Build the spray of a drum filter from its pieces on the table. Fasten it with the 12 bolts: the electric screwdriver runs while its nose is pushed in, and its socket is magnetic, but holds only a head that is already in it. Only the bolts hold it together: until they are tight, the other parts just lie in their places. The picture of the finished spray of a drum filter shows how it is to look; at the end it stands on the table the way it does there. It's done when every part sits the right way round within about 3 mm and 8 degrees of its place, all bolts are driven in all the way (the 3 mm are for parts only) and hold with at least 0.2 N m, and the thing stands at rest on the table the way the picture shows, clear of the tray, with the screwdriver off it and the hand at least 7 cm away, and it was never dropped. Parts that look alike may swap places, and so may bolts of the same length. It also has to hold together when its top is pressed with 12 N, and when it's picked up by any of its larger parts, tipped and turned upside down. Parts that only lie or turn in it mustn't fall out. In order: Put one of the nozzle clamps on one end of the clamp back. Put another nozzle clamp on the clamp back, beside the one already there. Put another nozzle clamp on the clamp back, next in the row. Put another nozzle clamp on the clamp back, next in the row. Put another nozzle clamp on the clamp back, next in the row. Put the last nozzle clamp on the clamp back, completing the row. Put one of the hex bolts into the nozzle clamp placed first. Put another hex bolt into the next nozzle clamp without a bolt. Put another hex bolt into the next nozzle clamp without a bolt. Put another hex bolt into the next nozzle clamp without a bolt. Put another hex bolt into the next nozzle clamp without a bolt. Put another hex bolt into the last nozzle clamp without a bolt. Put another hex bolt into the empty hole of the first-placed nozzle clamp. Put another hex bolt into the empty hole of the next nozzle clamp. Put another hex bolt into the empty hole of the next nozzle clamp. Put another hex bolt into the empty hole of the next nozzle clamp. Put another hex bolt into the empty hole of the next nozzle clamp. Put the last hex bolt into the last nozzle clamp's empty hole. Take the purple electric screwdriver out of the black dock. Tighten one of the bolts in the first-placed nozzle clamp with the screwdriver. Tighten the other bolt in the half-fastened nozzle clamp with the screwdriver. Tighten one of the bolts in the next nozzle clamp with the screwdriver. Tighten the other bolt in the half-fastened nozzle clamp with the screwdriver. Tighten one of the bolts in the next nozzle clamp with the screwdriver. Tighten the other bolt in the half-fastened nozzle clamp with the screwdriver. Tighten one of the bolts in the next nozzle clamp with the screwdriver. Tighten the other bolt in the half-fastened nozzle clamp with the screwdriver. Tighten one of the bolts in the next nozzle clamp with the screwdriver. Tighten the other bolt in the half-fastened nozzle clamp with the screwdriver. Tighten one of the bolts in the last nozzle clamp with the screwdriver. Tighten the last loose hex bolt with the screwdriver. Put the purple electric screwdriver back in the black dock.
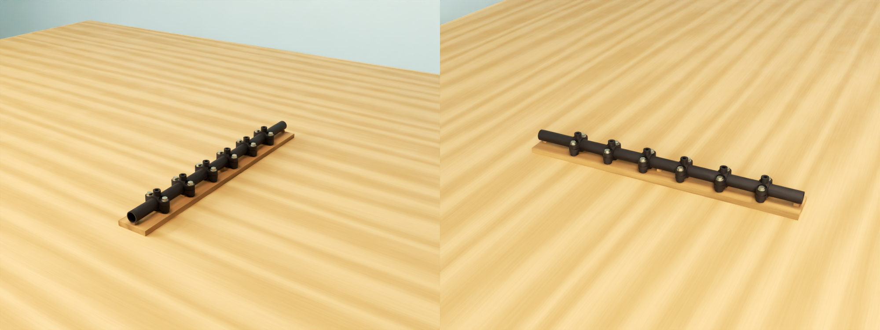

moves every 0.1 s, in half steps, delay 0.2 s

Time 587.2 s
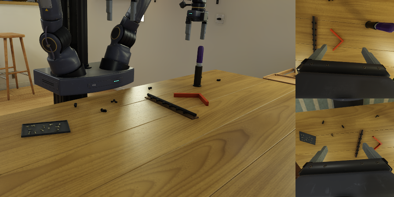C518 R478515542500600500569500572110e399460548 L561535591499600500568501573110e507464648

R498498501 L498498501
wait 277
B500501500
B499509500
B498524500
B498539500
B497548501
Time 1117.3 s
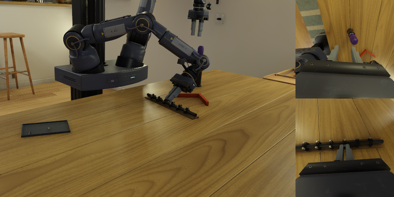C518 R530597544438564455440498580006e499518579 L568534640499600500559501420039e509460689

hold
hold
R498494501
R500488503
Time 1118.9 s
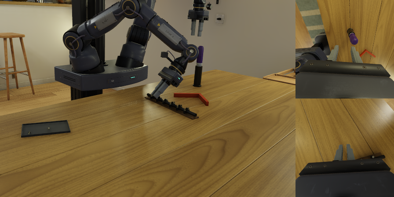C518 R511589530441578478464499593011e483497560 L568534640499600500559501420039e509460689

R446498461505532481500
R445498459502530480500
R442498459501530479500
R441498460501530479500
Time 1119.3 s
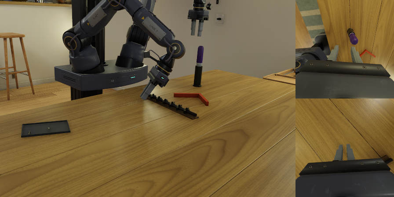C518 R499589521450587495487499599011e470490551 L568534640499600500560501420039e509460689

R444498460500530480500
R444498460497530480500
R442498459497530480500
R442498459497530480500
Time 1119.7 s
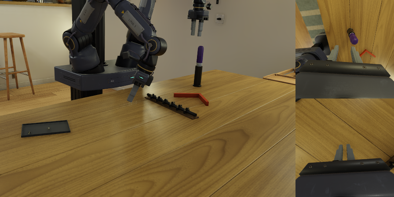C518 R487589511465594504510499599011e456484544 L568534640499600500559501420039e509460689

R444498460494530479500
R448498462492530481500
R445498459492530481500
R444500457492530481500
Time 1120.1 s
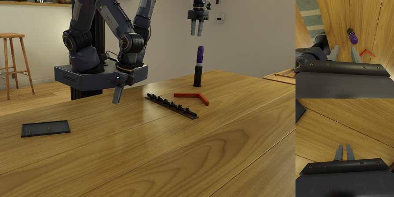C518 R475589502482598507533500594011e443480541 L568534640499600500559501420039e509460689

R442500459490530480500
R446498461488530481500
R445496459488532484500
R446496461486530485500
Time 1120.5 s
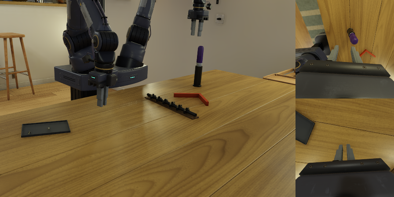C518 R462589493498600503554499584011e431477541 L568534640499600500559501420039e509460689

R446498461485530484500
R447498458485530484500
R445500459485530487500
R446500461483530488500
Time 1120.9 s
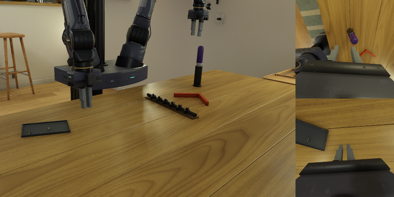C518 R451589484509599491572499569011e422476541 L568534640499600500559501420039e509460689

R446500461483530488500
R445500462481530489500
R445500459480532490500
R449502461481530492500
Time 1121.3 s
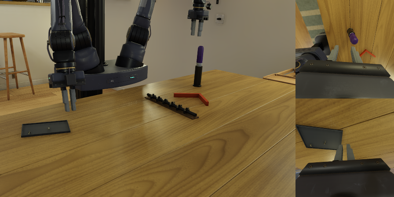C518 R439589474515596476586499551011e416476541 L568534640499600500559501420039e509460689

R444504460481530492500
R436508456479530493500
R434512455482526496500
R440518456488518497500
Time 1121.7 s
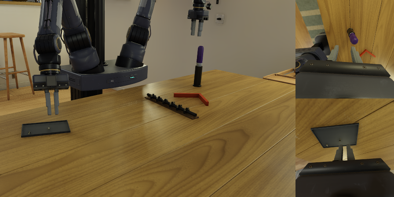C518 R426590465513590459596499529011e411478539 L568534640499600500559501420039e509460689

R455516464493510498500
R470512478
R486504488497502500500
hold
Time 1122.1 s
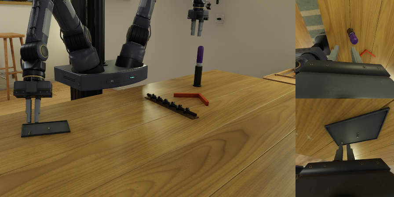C518 R415594456509587451598499518011e406483535 L568534640499600500559501420039e509460689

R498498501
hold
hold
hold
hold
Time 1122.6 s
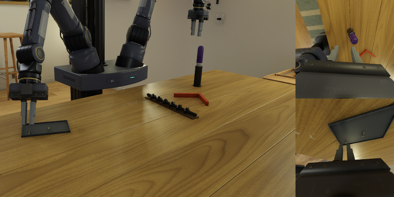C518 R413594455509586450599499517011e405484535 L568534640499600500559501420039e509460689

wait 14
R501502502
R503506500500498500500
R505512496500496500500
R503516495501496502500
R502516496
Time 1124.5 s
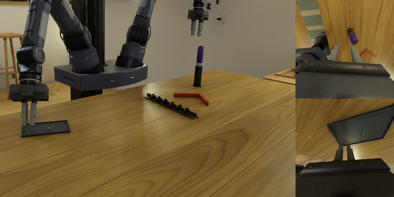C518 R414596454510586450598499519011e405485534 L568534640499600500559501420039e509460689

R502512496500498500500
R500508497
R499506498
R502502499
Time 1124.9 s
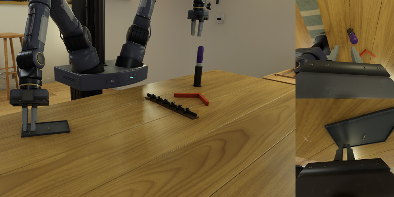C518 R415599453510587451598500520011e405488531 L568534640499600500559501420039e509460689

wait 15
R498500501500500500489
hold
hold
hold
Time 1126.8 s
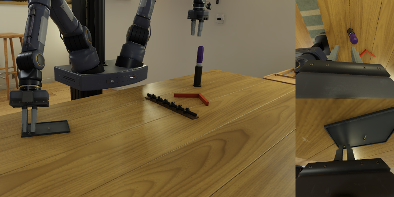C518 R415600453510587451598500520011e405488531 L568534640499600500560501420039e509460689

hold
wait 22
R498494501
R498486501
R505476506
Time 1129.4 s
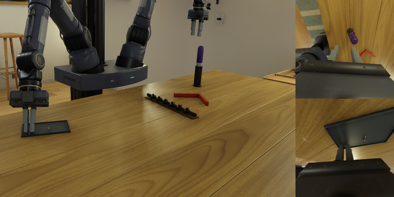C518 R415600453510587451598500520006e405488531 L568534640499600500559501420039e509460689

R511470511
R527464527504494502500
R543460545510486503500
R550466555514478505500
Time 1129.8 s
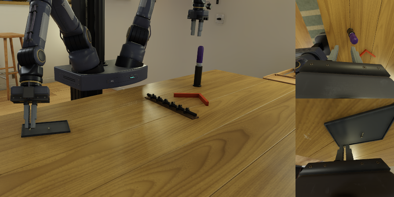C518 R417594455510587452598500521006e407483535 L568534640499600500559501420039e509460689

R554476557518472506500
R555486554521470507500
R552492551522470508500
R555494548520470510500
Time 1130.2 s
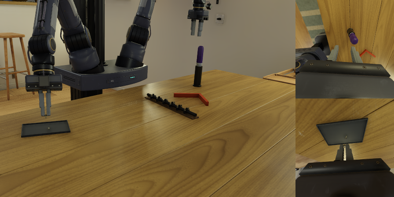C518 R428588466514592464593501538006e412477541 L568534640499600500559501420039e509460689

R557494547519470511500
R557494550517470512500
R554496549517470512500
R551498549517470515500
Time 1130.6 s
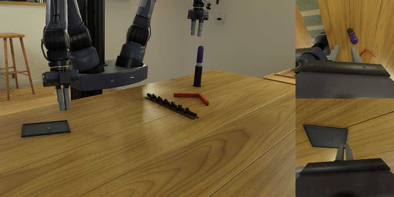C518 R441587477513597481581500558006e418475542 L568534640499600500559501420039e509460689

R550500547515470516500
R551498552515468516500
R549498553514470515500
R551498552512470516500
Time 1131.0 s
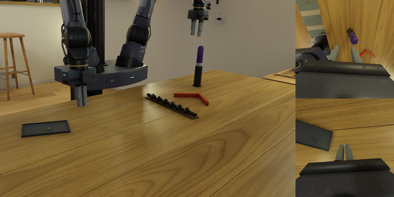C518 R452587487504600496565501576006e425475542 L568534640499600500559501420039e509460689

R554496549512470519500
R553496548510470520500
R555496548508470519500
R555498548508470519500
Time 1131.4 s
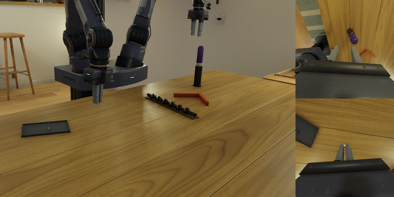C518 R464587498490599505546500589006e435477542 L568534640499600500559501420039e509460689

R552500551508468519500
R553500552506468521500
R552500553503470520500
R555500551502470522500
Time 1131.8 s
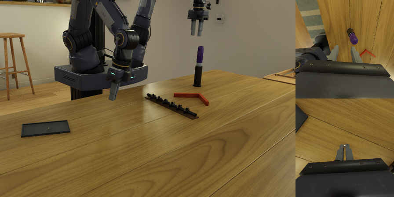C518 R476587509474596506523500597006e447479544 L568534640499600500559501420039e509460689

R554500549502470522500
R551500546500470520500
R551500549499470521500e567524537
R549500550499470521500
